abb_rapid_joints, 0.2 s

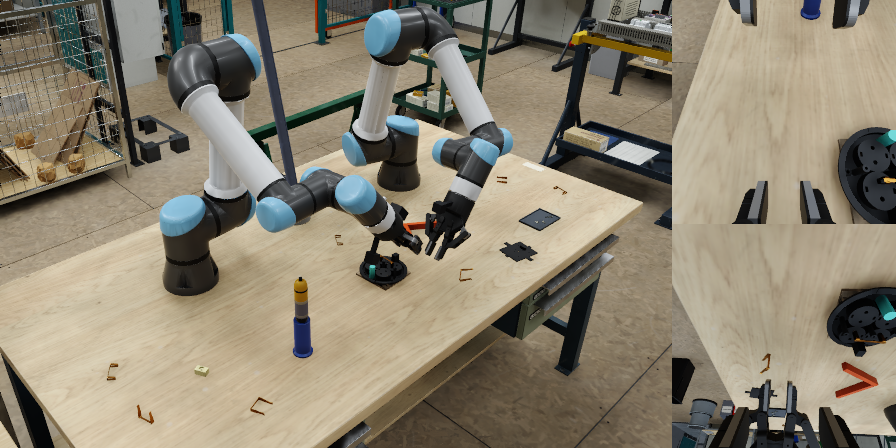R joints 4 8 115 126 49 91, 537 -94 198, -1 66 -75, -100 -5 -3, 49. L joints 14 18 113 141 55 -71, 541 23 133, 0 -59 -81, -100 -3 2, 23. Camera 1393 -1133 1067, -62 59 -52, 68 73 0
T_ROB_R: MoveAbsJ [3.9,7.8,114.8,125.5,49.0,91.1], vmax, fine, tool0;
T_ROB_R: g_MoveTo 49.2;
T_ROB_L: MoveAbsJ [13.7,18.2,112.7,140.7,55.3,-71.4], vmax, fine, tool0;
T_ROB_L: g_MoveTo 23.0;

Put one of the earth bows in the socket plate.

T_ROB_R: MoveAbsJ [3.9,7.8,114.8,125.5,49.1,91.1], vmax, fine, tool0;
T_ROB_L: MoveAbsJ [14.0,16.7,108.4,131.4,66.5,-82.9], vmax, fine, tool0;
